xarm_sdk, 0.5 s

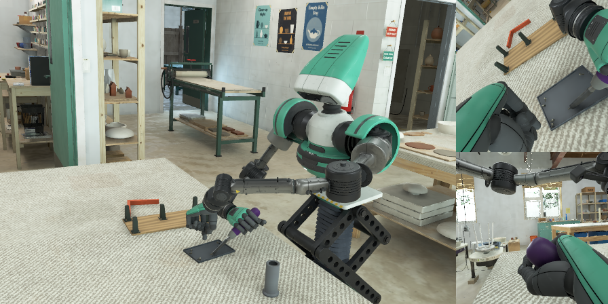R 370 81 83, -52 69 -50, 40 71 57, 0, tips 35 63 103, 20 35 71, 6 36 68, -9 32 63, -22 32 60. L 584 71 95, 0 1 -100, -15 99 1, 0, tips 21 -44 81, 17 -47 124, 6 -43 74, -10 -40 66, -22 -39 60. Base. Camera 1120 1154 686, -47 -84 -25, -88 48 5
right.set_servo_cartesian([369.5, 81.2, 82.6, 131.2, -40.7, -172.9])
right.set_gripper_position(0)
right.move_thumb(35.5, 62.6, 103.3)
right.move_index(19.6, 35.2, 71.4)
right.move_middle(5.6, 36.2, 68.3)
right.move_ring(-9.3, 32.5, 62.8)
right.move_little(-21.9, 31.5, 59.6)
left.set_servo_cartesian([584.4, 70.8, 95.5, 179.3, 0.3, -171.1])
left.set_gripper_position(0)
left.move_thumb(20.6, -43.9, 80.5)
left.move_index(17.4, -46.7, 124.2)
left.move_middle(5.7, -43.5, 73.9)
left.move_ring(-9.6, -39.9, 66.0)
left.move_little(-22.2, -39.2, 59.8)
base.move(0.0, 0.0, 0.0)

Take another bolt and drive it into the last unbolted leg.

right.set_servo_cartesian([398.9, 74.3, 82.6, 131.8, -41.0, -171.2])
right.move_thumb(34.2, 64.9, 102.2)
right.move_index(22.6, 45.2, 55.4)
right.move_middle(6.4, 45.2, 56.3)
right.move_ring(-10.6, 43.6, 54.8)
right.move_little(-22.6, 41.7, 48.5)
left.set_servo_cartesian([584.5, 70.7, 95.3, 179.3, 0.3, -171.1])
left.move_thumb(20.6, -44.0, 80.6)
left.move_index(16.9, -48.3, 125.0)
left.move_middle(5.7, -43.5, 74.0)
left.move_ring(-9.6, -39.9, 66.1)
